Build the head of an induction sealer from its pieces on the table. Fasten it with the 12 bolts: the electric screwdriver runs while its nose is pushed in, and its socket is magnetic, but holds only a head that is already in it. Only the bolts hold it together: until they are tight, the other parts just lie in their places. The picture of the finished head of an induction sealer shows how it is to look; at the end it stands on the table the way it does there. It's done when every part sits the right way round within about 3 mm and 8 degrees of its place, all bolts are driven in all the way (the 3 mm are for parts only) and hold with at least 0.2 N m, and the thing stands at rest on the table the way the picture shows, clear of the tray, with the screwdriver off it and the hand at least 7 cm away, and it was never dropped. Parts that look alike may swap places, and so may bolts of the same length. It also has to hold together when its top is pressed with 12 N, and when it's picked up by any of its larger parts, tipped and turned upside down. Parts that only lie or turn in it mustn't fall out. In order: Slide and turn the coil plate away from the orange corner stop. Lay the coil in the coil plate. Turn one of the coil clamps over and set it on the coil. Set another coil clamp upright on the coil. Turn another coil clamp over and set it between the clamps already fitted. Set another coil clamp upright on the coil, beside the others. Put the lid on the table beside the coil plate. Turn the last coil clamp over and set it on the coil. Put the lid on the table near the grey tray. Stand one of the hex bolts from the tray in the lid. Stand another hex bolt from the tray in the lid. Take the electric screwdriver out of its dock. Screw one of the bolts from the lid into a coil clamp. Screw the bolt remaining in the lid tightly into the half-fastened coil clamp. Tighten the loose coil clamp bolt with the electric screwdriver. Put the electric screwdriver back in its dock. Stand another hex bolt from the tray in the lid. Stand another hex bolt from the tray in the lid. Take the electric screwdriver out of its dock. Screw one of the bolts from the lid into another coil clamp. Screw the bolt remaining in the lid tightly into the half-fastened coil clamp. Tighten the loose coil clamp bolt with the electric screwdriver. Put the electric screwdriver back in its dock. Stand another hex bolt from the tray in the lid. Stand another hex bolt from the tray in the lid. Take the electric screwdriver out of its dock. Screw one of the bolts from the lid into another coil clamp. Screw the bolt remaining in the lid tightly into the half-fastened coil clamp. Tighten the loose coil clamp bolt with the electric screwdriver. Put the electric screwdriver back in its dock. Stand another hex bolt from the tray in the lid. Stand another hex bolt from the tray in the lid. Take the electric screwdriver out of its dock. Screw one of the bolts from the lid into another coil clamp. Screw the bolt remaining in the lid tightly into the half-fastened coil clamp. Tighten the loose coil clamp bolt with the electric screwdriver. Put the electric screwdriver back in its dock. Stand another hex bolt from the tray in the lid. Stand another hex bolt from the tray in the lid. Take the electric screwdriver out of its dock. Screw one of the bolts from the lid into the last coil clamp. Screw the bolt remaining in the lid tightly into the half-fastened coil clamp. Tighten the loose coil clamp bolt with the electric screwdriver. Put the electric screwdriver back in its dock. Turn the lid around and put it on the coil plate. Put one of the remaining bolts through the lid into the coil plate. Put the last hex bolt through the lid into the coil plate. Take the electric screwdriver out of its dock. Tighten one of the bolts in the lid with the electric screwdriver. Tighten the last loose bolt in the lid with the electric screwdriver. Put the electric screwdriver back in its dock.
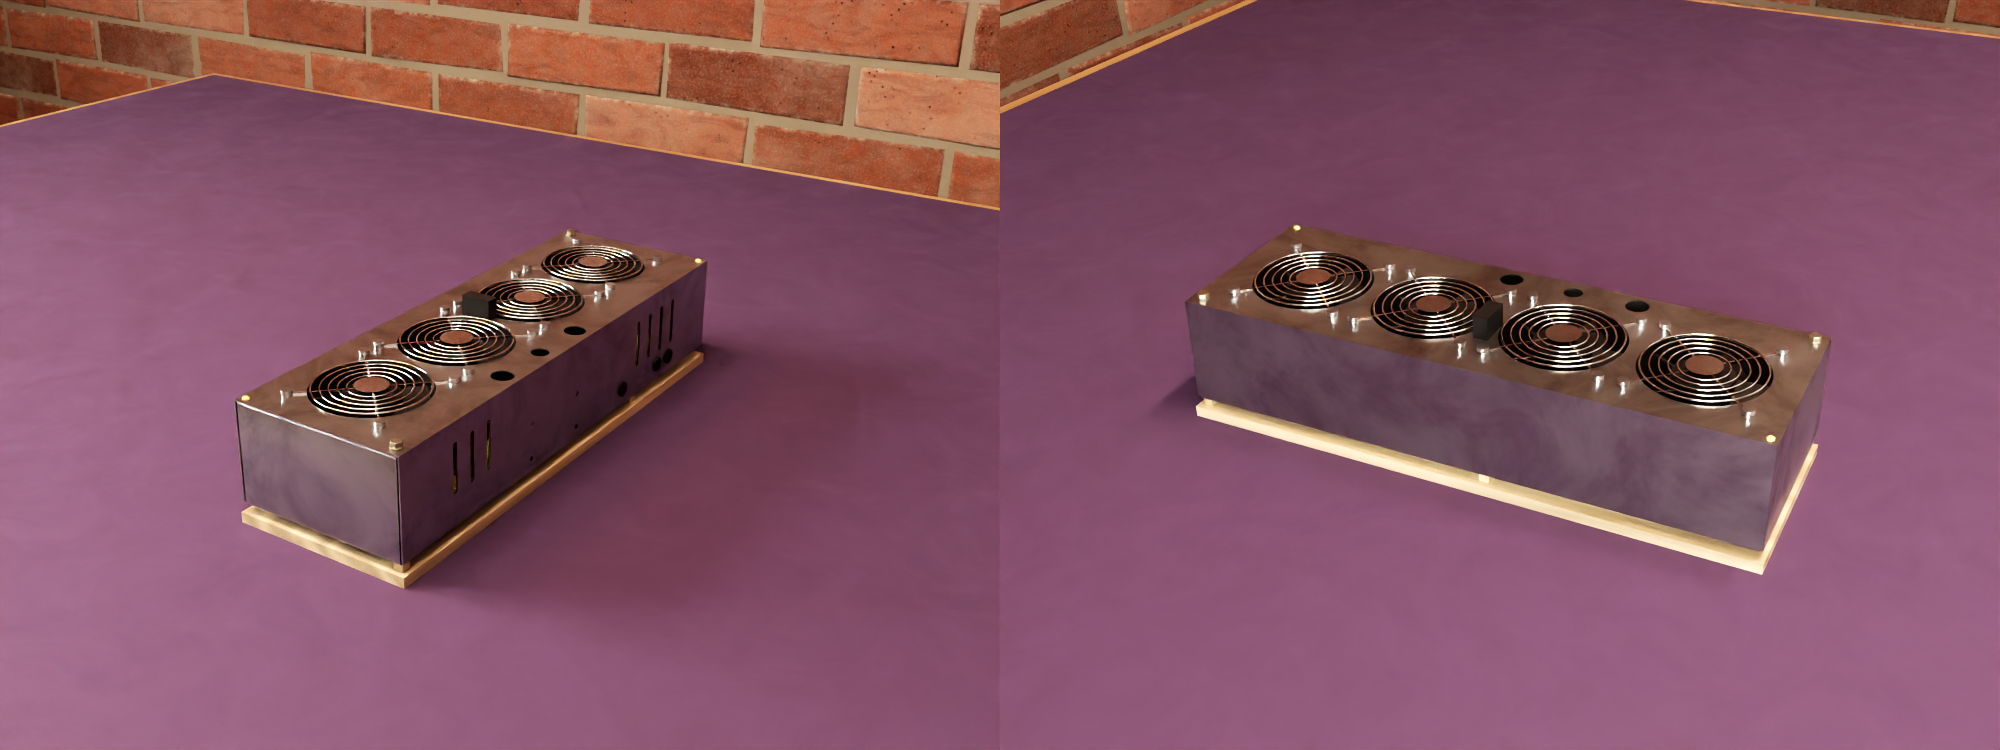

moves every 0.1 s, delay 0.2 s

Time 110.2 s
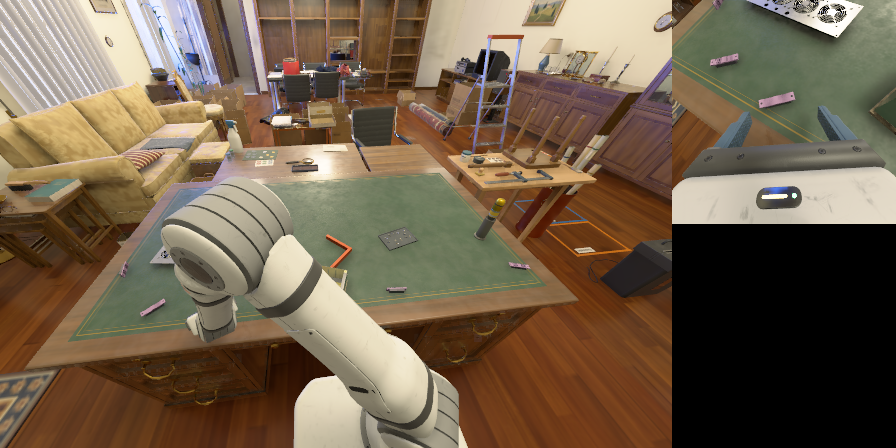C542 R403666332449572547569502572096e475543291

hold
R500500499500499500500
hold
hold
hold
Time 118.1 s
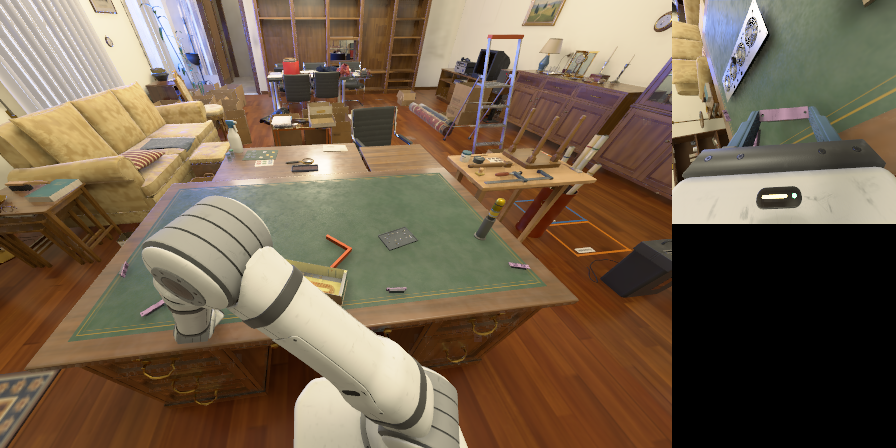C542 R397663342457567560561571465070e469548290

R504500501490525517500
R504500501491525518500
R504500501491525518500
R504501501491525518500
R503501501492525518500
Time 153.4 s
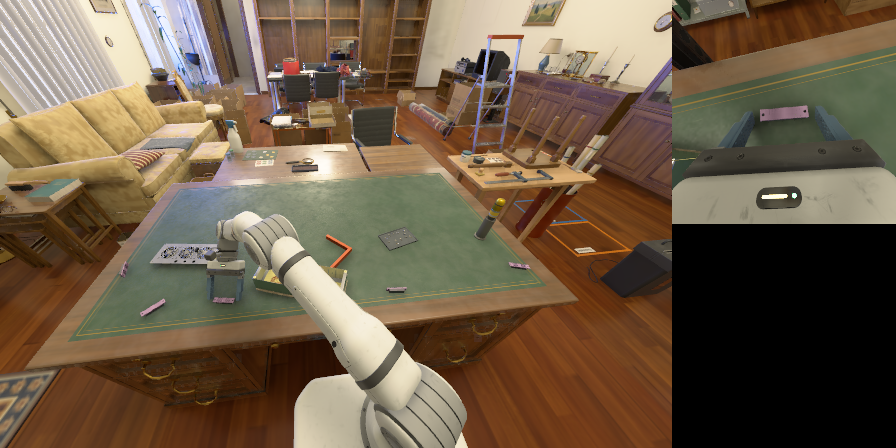C542 R410676350495573432400497504088e467590334

R500500500
R500499501499499501494
R500500500
R500500500500500500500
R500500500500501500494
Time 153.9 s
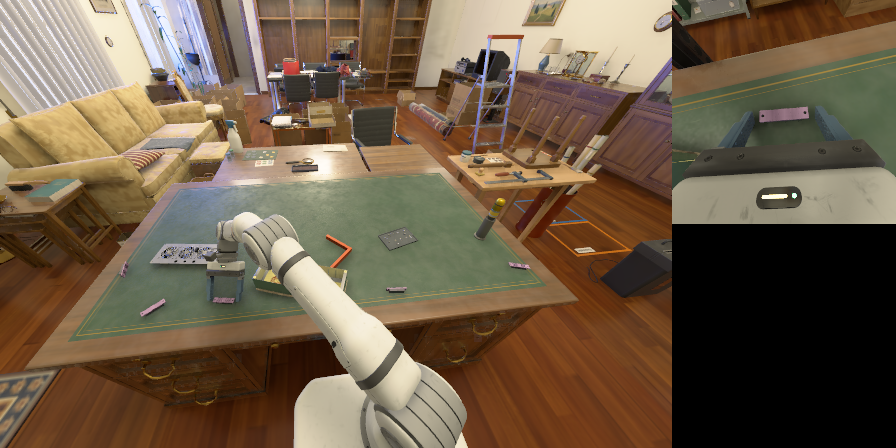C542 R410676350495572431400496503082e467590334

R500500500500500500500
R500500500500500500494
hold
R500500500500500500494
hold
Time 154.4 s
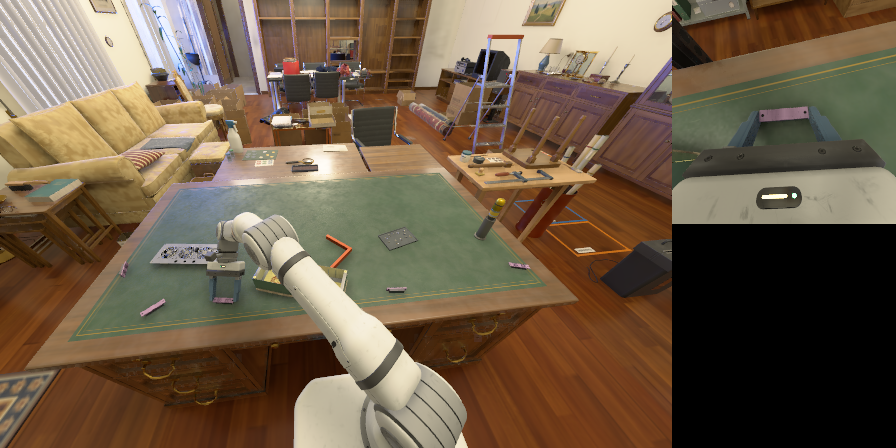C542 R410676350495572431400496503070e467590334

R500500500500500500494
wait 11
R500499500
R500496500
R500492500501499501500
R500488500501497504500
R500485502501494508500
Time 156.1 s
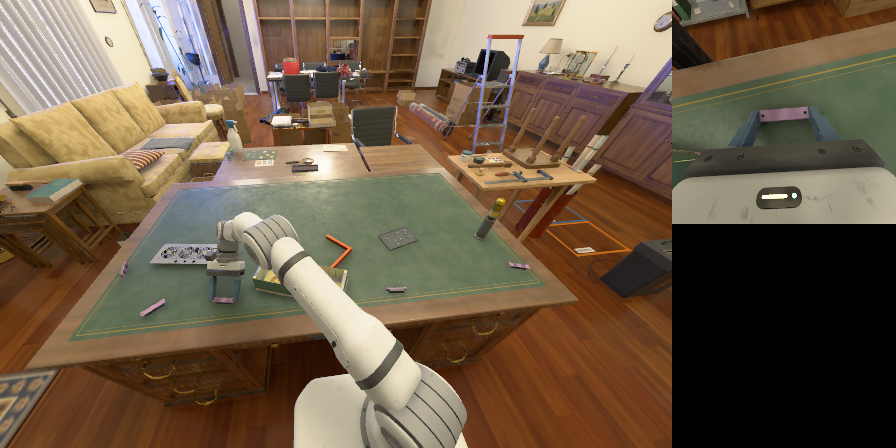C542 R410676350495572431400496503070e467590334

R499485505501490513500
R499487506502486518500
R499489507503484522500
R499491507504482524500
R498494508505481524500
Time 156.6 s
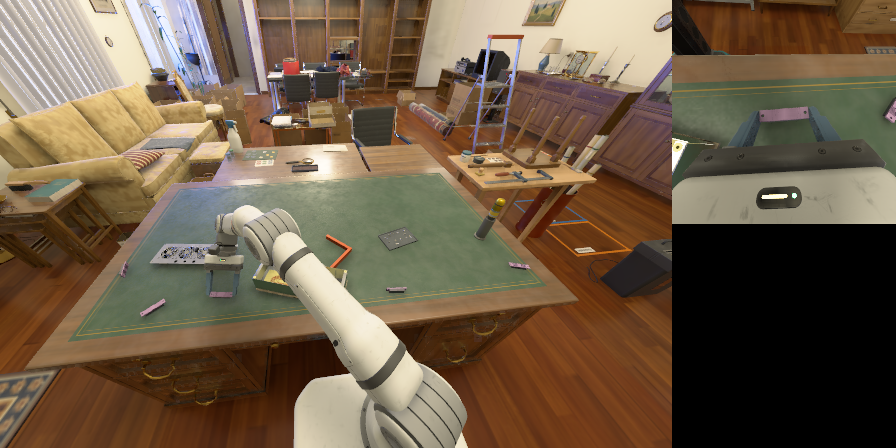C542 R410669352490573432405473485070e469583333

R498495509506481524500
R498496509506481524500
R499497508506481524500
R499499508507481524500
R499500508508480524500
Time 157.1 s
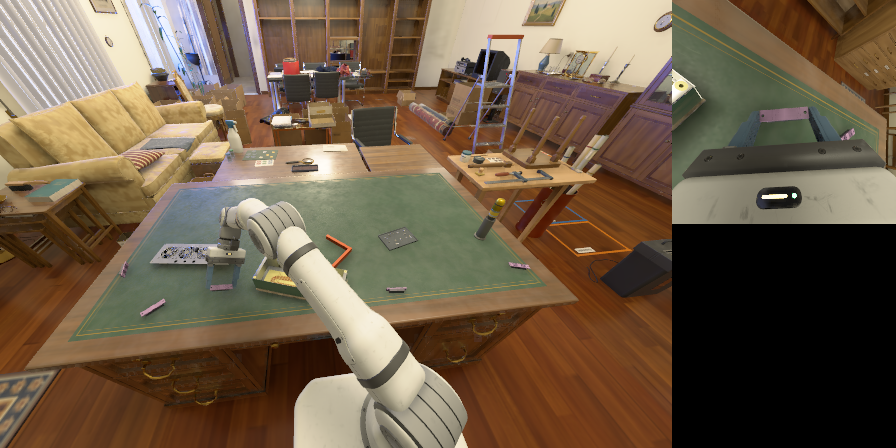C542 R408667357481573434433442455070e471581334

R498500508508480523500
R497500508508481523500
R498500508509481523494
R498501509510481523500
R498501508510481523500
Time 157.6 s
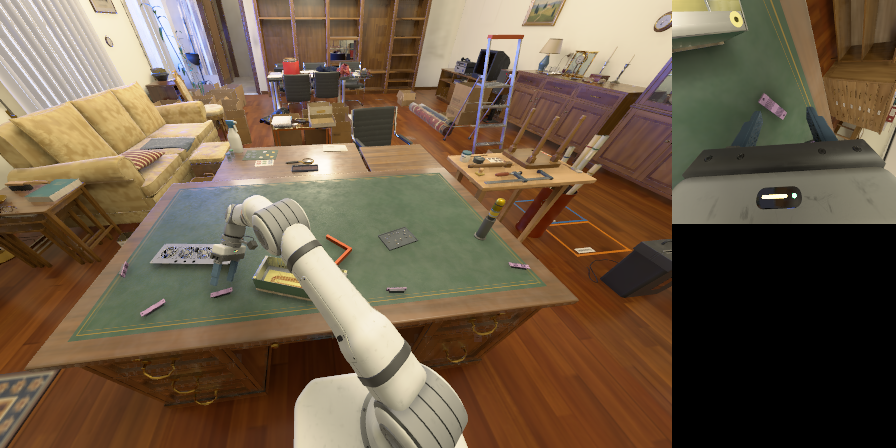C542 R406667362472572436484431429064e474580336

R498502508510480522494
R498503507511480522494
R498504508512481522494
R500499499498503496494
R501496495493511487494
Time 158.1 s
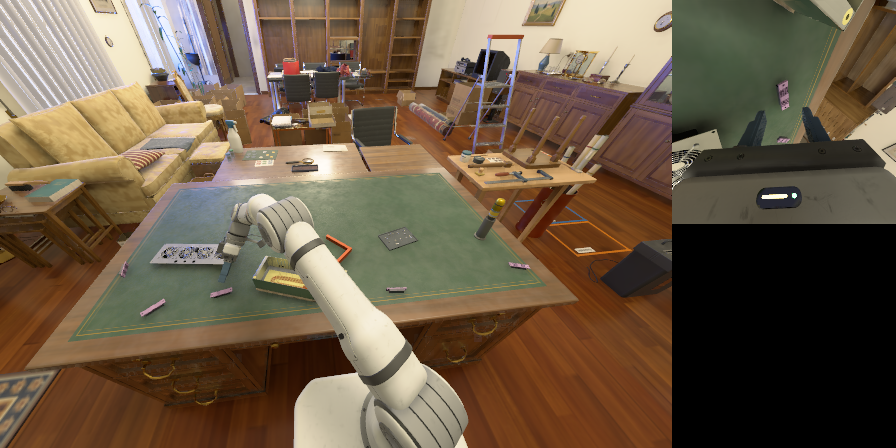C542 R403668367465570438538451422052e475580337

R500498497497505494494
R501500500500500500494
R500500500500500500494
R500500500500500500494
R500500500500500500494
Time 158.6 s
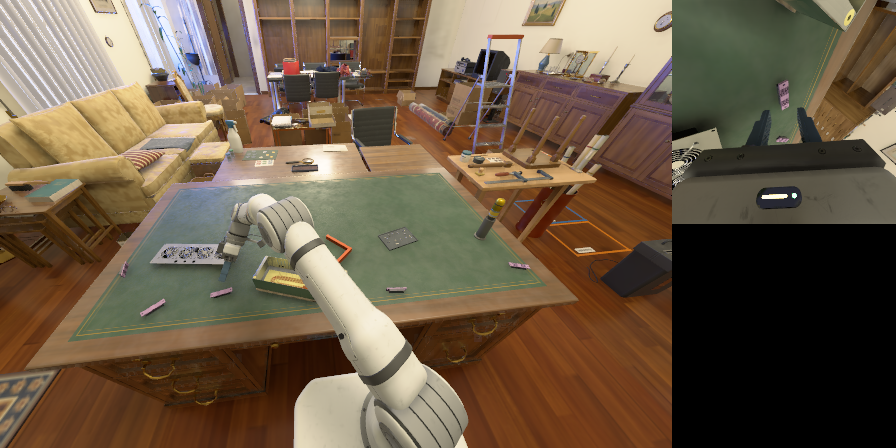C542 R403668367466570438535448422038e475580337

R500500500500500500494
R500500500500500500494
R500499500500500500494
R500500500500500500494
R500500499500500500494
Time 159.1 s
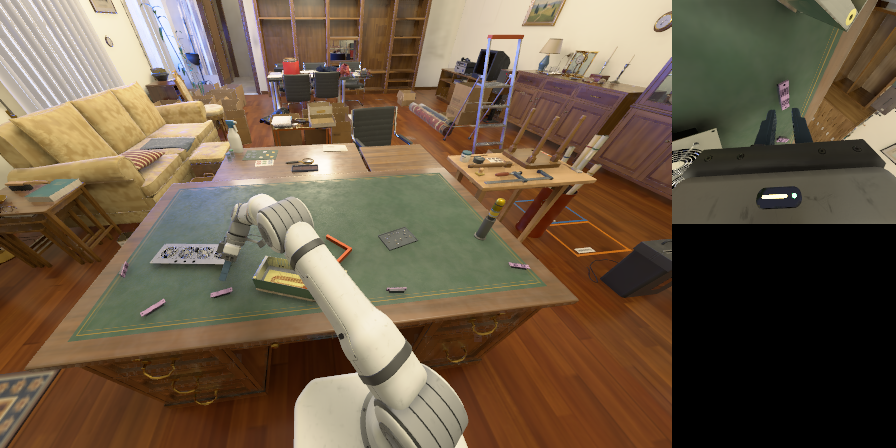C542 R403668367466570438534448422020e475580337

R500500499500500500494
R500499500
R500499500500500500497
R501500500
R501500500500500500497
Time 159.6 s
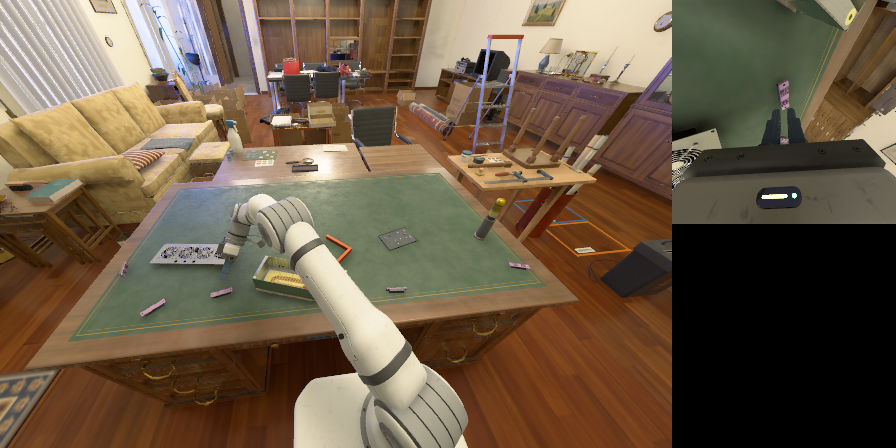C542 R403668367466570438534448422009e475580337

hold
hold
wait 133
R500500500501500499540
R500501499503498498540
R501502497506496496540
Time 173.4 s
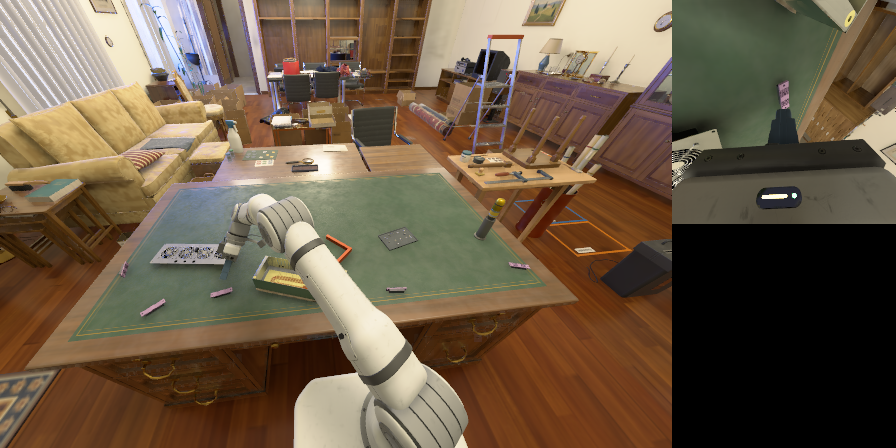C542 R403668367466570438534448422000e475580337

R502503496511494492540
R504504495516491489540
R505505495521488487540
R506505496524486486540
R506504497525484486540
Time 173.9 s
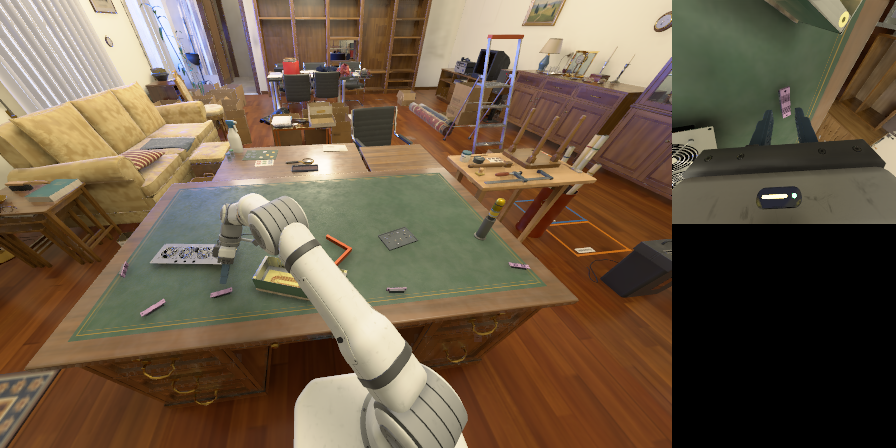C542 R404669365483585451537459417040e471575330

R505502498525483487535
R504501498524483488500
R503501497524482489500
R502501497523480490500
R502500497522479490500
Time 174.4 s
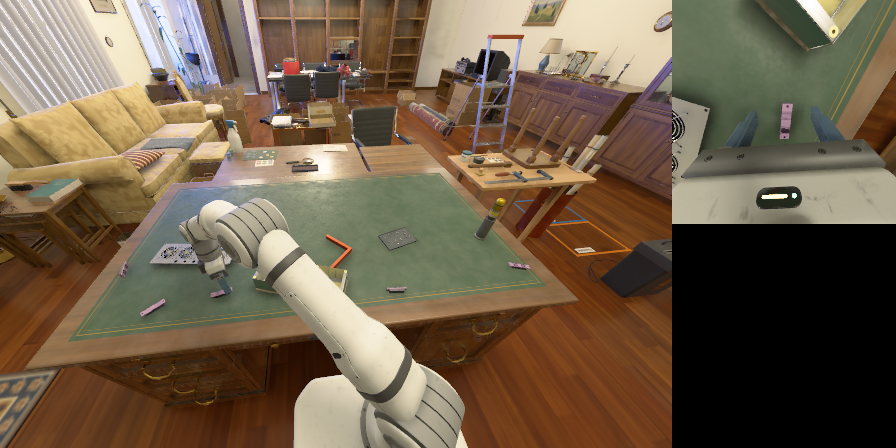C542 R406670363511599488554484417080e466568318

R501498498521478492500
R500498497519477493500
R500498496517476493500
R498499496516475494500
R497499495514475495500
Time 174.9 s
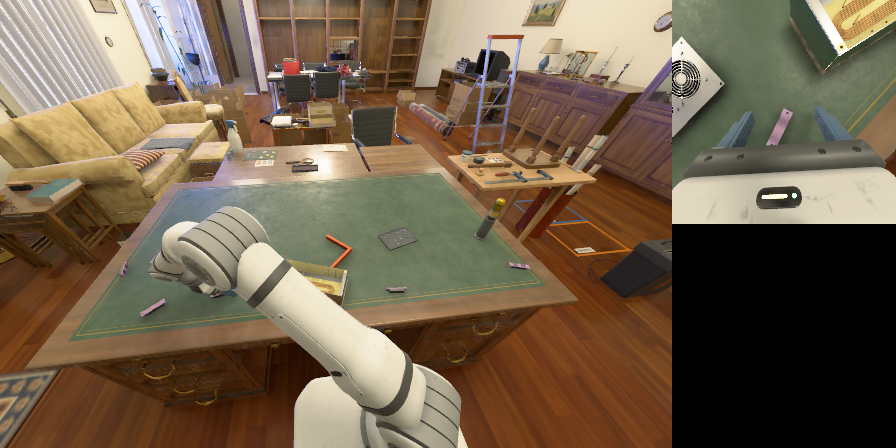C542 R405669360521591535581503442088e462562304

R496499494512475496500
R496499493510475496500
R495499492508474497500
R496500491506475497500
R497501491504476497500
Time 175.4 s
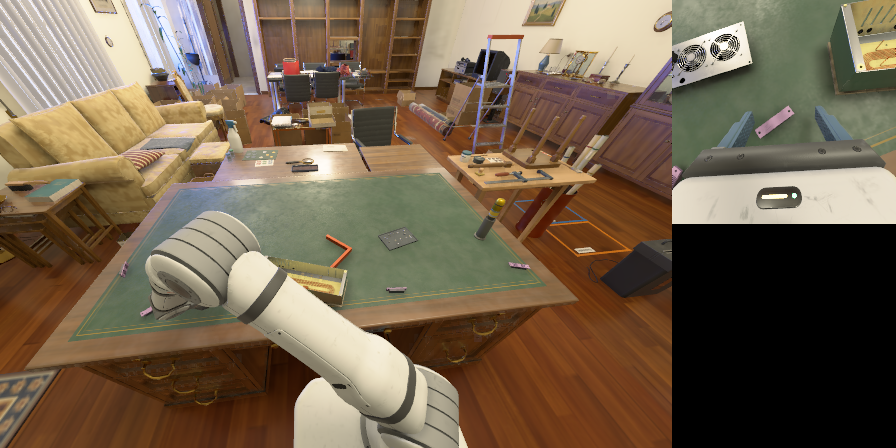C542 R404669355506578563599504486088e462557295

R497501491503479498500
R498501492502483498500
R499501494501487498500
R500501496500492499500
hold
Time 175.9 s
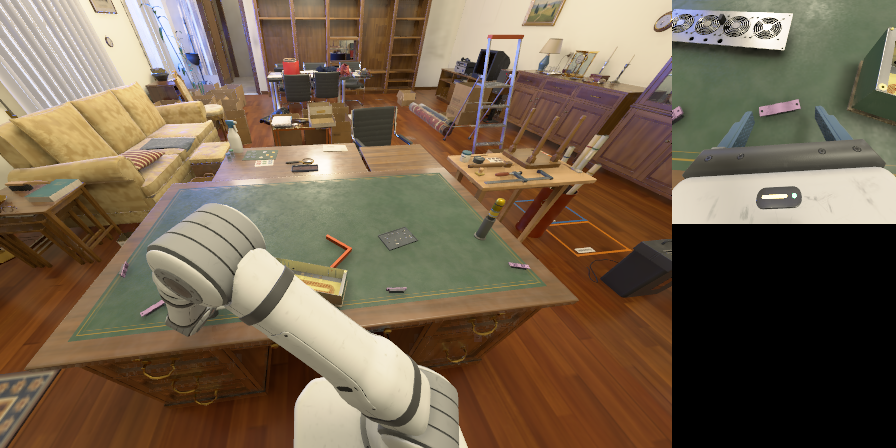C542 R402670349481573566595498530088e466552293

hold
R499500500
hold
hold
hold
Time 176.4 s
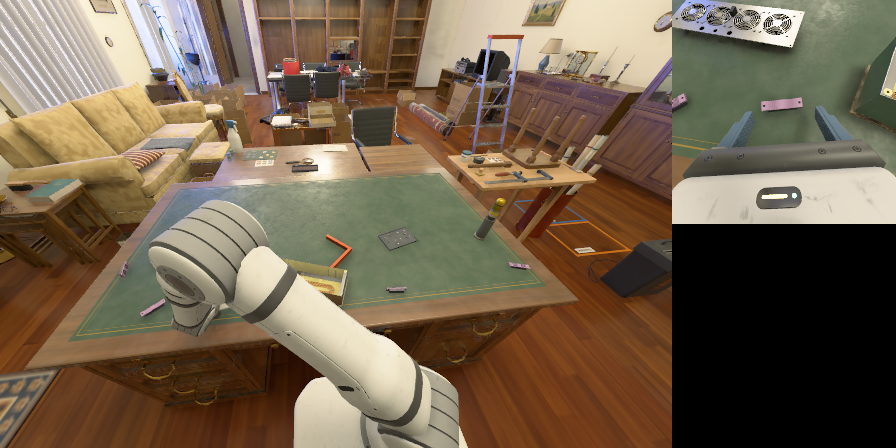C542 R402670348478573565594498534088e466552293

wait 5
R499501502500499500500
R497503504
R495507507500499500500
R494510509500499500500
R495510510
R496509509
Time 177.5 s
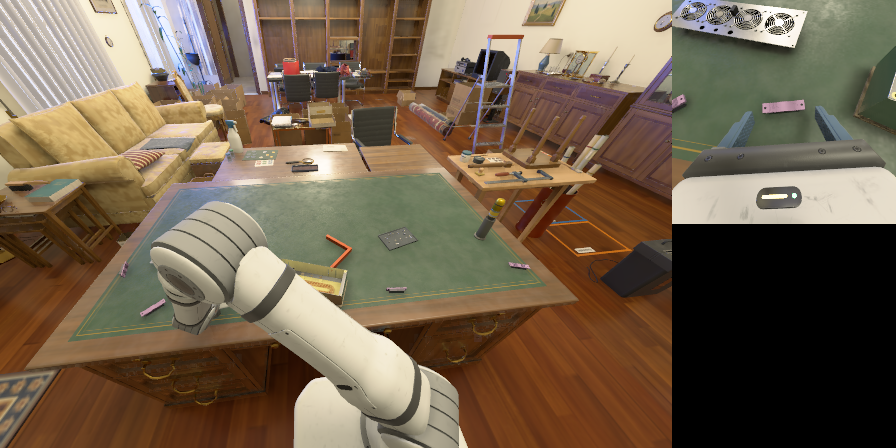C542 R401672350477573565594498535088e465553295

R497507506
R498504504
R500502502
hold
R500500500
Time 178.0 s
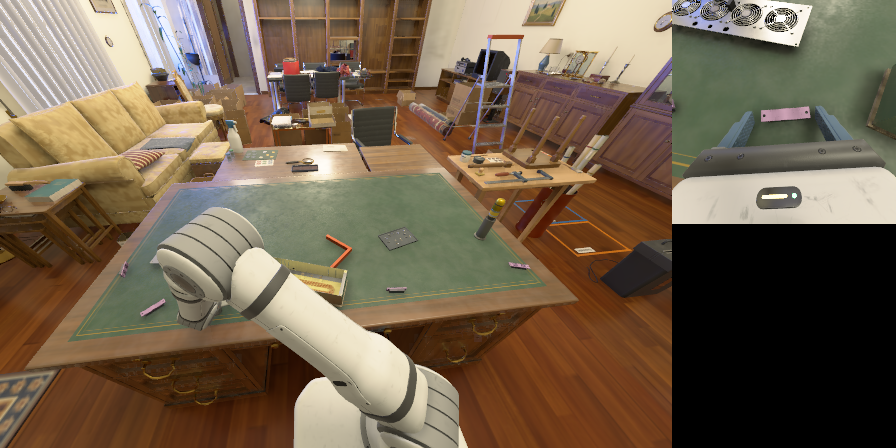C542 R399676354477573565593498536088e463558298

R500500500500500500494
hold
hold
R500499500500500500494
hold
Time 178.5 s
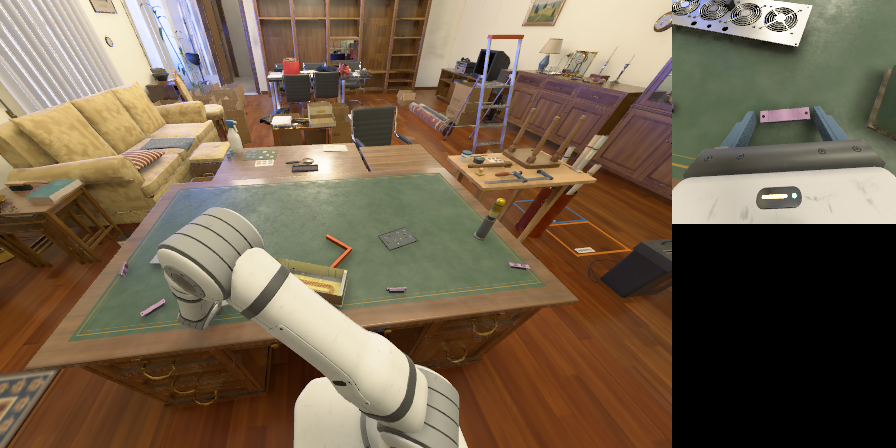C542 R399676354477573565593498536082e463558298

R500500500500500500494
hold
R500500500500500500494
hold
R500499500500500500494
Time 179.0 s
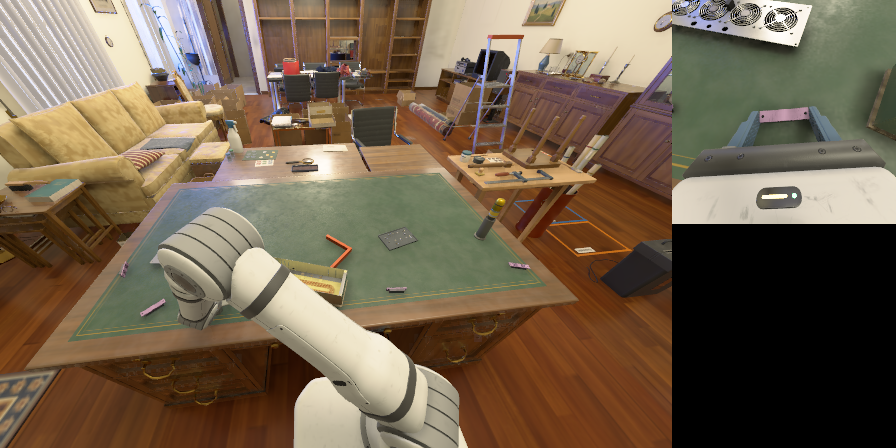C542 R399676354477573565593498536070e463558298

hold
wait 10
R500497500
R500493500
R501489501500502500500
R501487503500504500500
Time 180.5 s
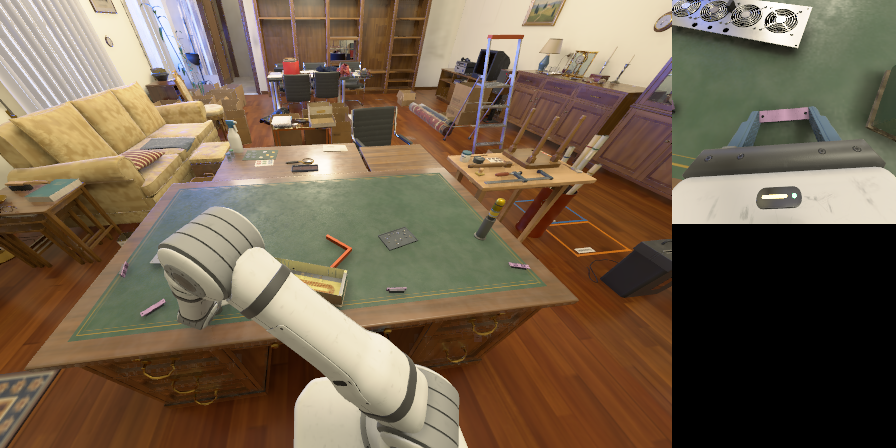C542 R399675354477573565593498536070e463557298

R502485506500508500500
R503484508499511499500
R504487509498514498500
R505491509497517498500
R506495508494517498500
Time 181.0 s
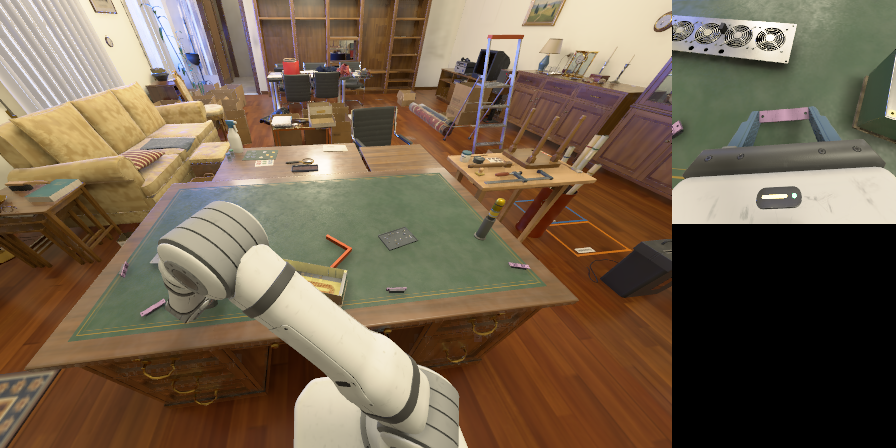C542 R400667358489574566598497520070e465555297

R506497507492517499500
R505499507490517499500
R503500506488517500500
R503502505486516501500
R503502505484515502500
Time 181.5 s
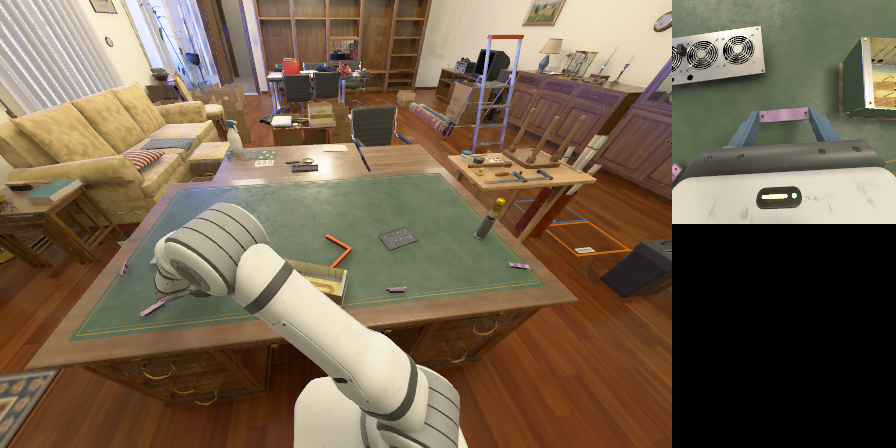C542 R402666362508583556600496492070e464557299

R503503504482515502500
R502503503481514504500
R501503503480512506500
R500503502479511507500
R499503502477511508500
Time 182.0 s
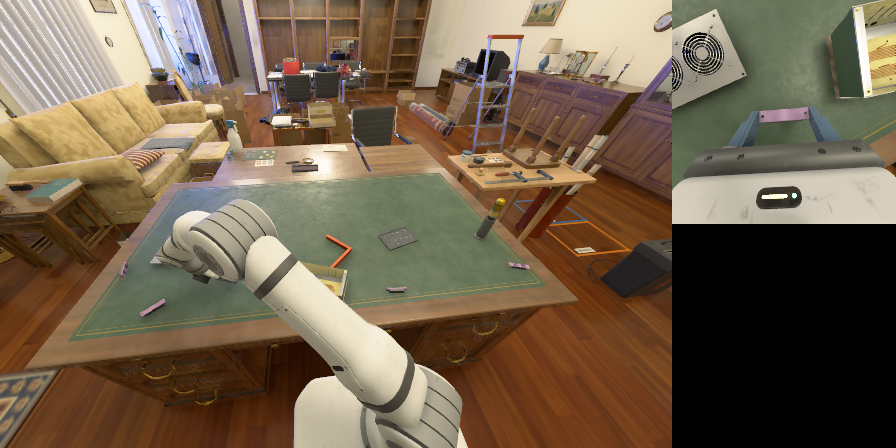C542 R403667366515596523594494466070e464562308

R499503502477510510500
R498503502477509512500
R497503502476508514500
R496504502476507516500
R496505503477507517500
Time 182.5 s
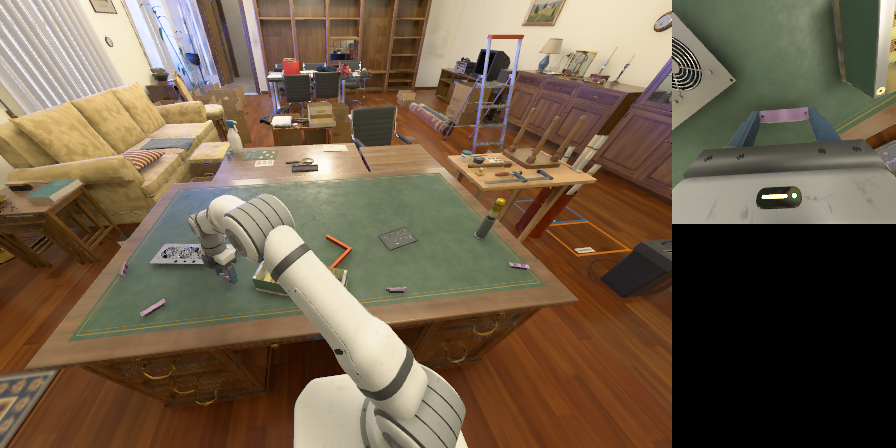C542 R403669368497598480588493453070e469568322

R496506503478508517500
R497507504480507517500
R497507505484506515500
R497509504489505512500
R498510502494503507500
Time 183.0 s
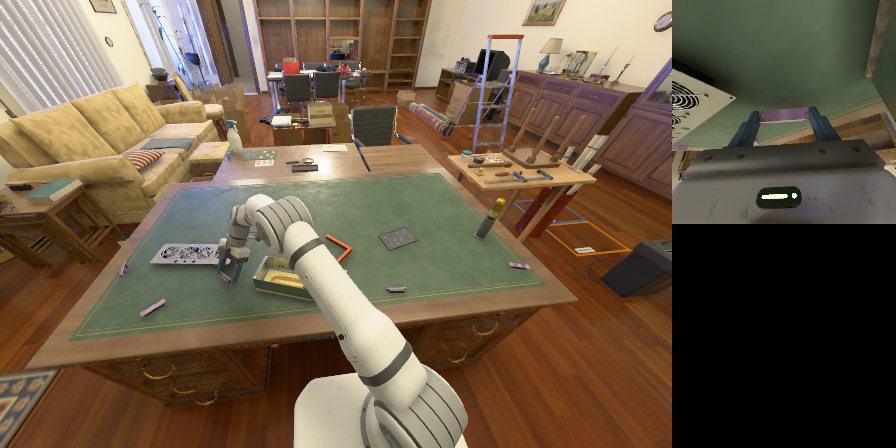C542 R401672371465577446583499444070e475579336

R499509500497501503500
R500506500
R501504500500500500518
R501502500
hold
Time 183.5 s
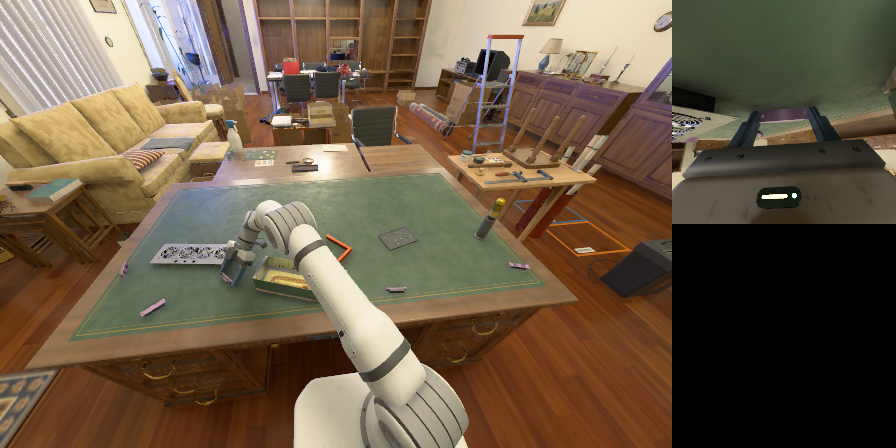C542 R401676373456568442581501441070e476586341

hold
hold
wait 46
R501498501
R502495502
R504491504
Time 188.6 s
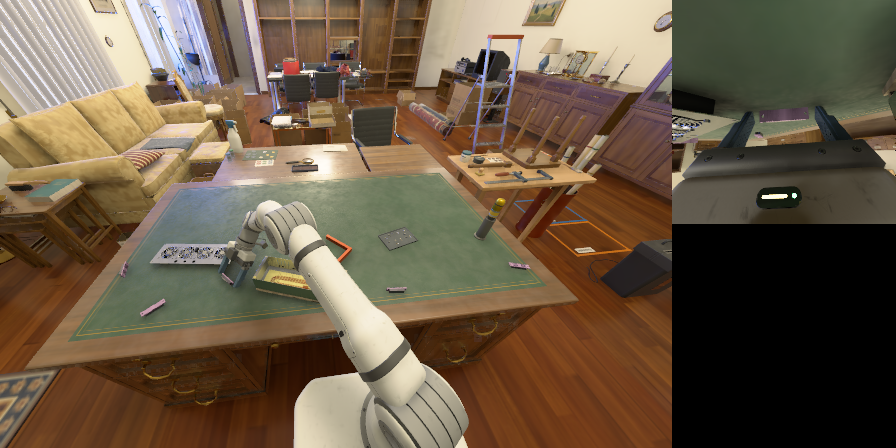C542 R401676373456569442581501441088e476586341

R505488504501499498500
R504486502503497493500
R502485499506496488494
R501487496510495483500
R499491494514494479500
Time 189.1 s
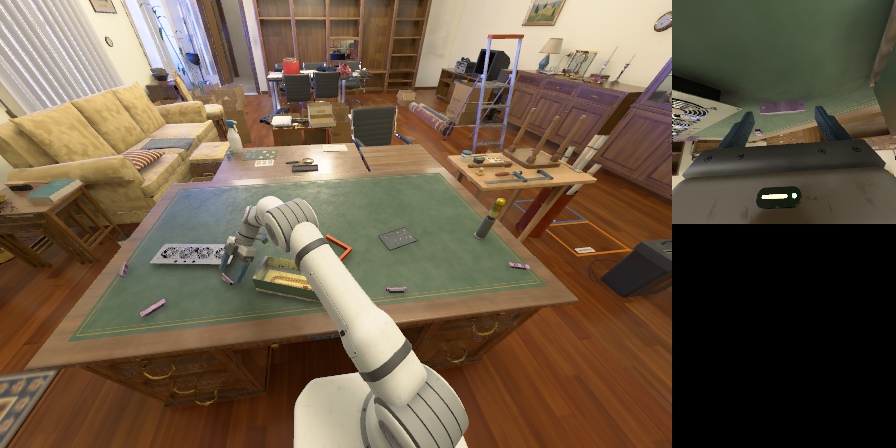C542 R402672374461572442582499443088e477583340

R498496493517494476494
R497498493519495475500
R497498493521497476494
R496499493523497477500
R496500494525498479497
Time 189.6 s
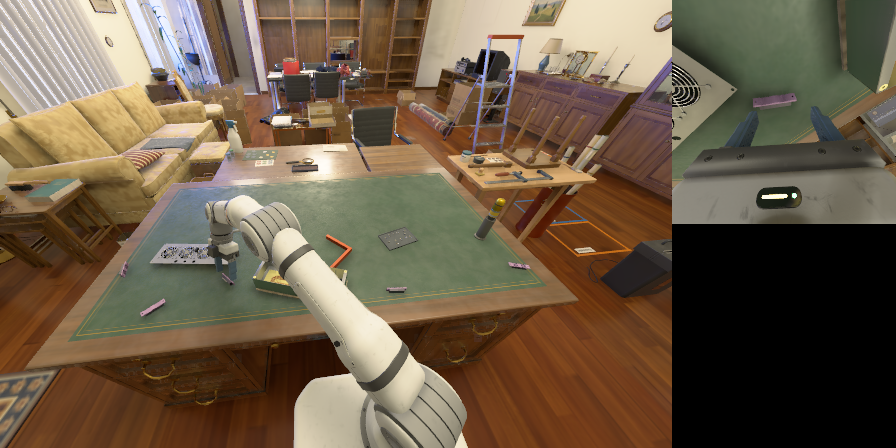C542 R401668370502594466583479448072e465579327

R496501495526498480500
R496502495527498482500
R495503494528498484500
R494504494530496486500
R493505495530495487500
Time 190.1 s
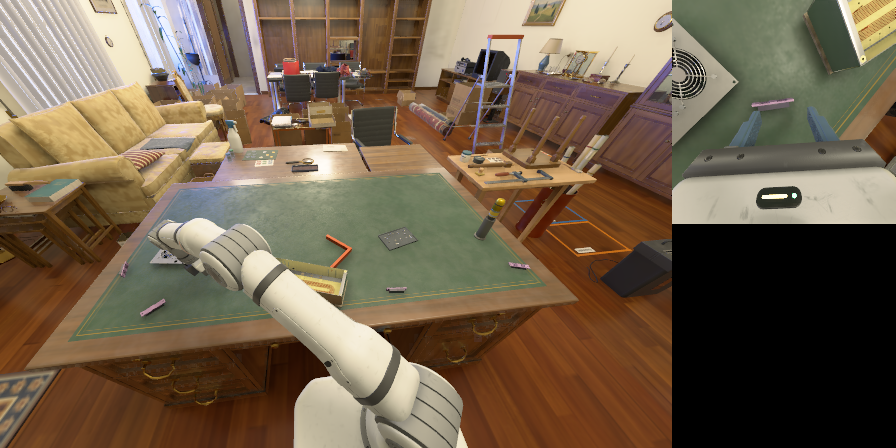C542 R399668367535593507576476440067e456582315

R493506496528495490500
R492507497524494492500
R493505497518495495500
R495504497513496497500
R498502498507497498500
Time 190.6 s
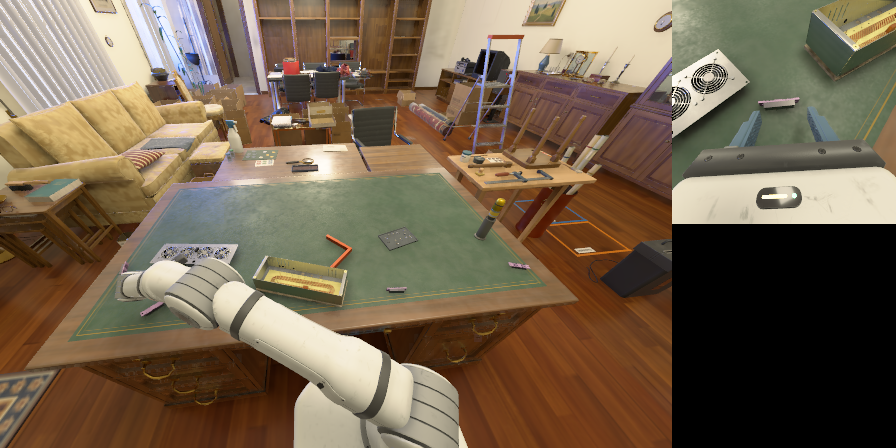C542 R394671363550566556578494438067e445591300

hold
R500500500
hold
hold
hold
hold
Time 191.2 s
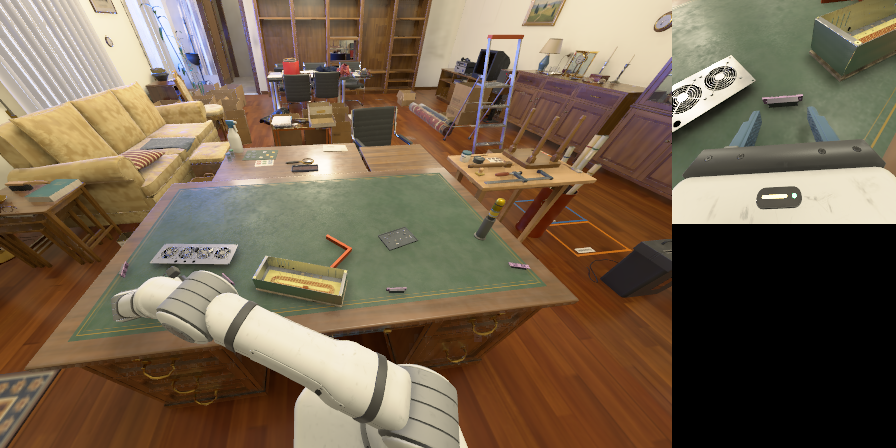C542 R394672363549560563580497440067e444592298

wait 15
R501501502
R503503505
R506506509
R508508511
R508508511
R507508509
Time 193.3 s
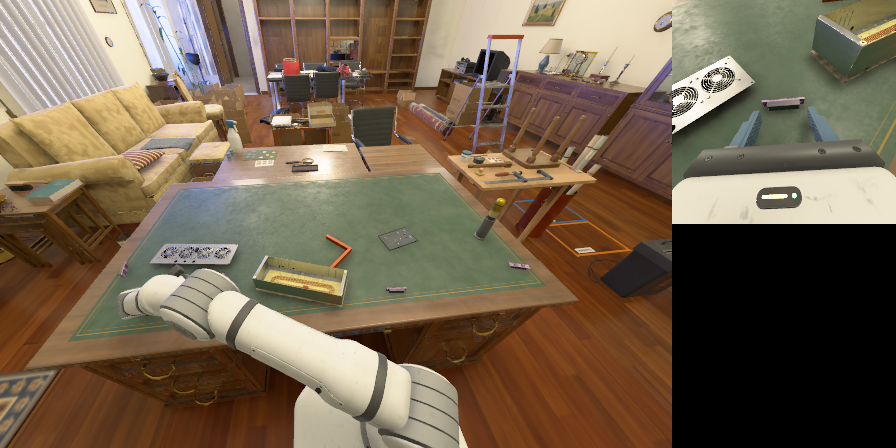C542 R396674366549560563580497440067e444593300

R505505506
R503503504
hold
R501501501500500500494
hold
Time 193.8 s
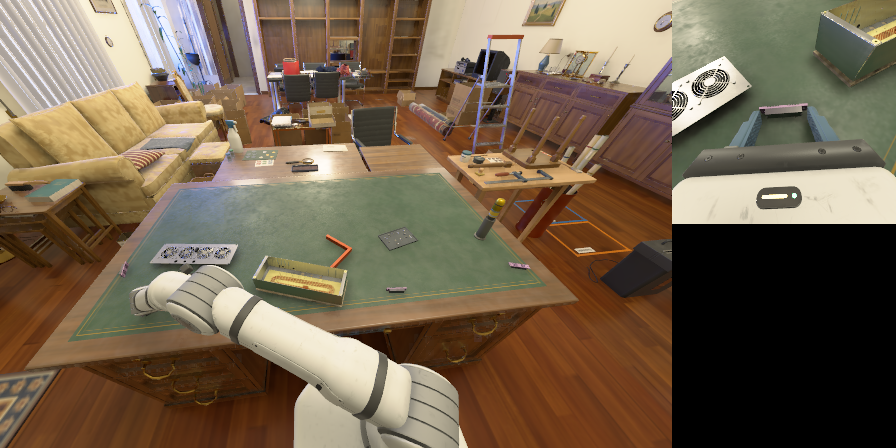C542 R398676369549560563580497440067e445593302

R501501501
R501501501500500500504
R501501501500500500504
hold
R500501501500500500504
hold
